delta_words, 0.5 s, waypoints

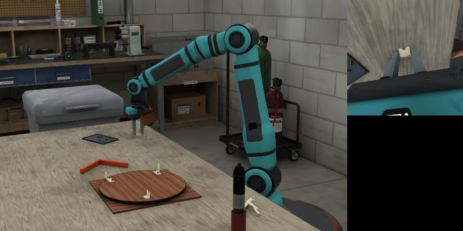R -179 626 2341, -4 100 6, 89 1 46, 28. Camera 644, 0 23 97, 100 2 0

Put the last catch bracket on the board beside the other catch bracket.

R down 2 close 28
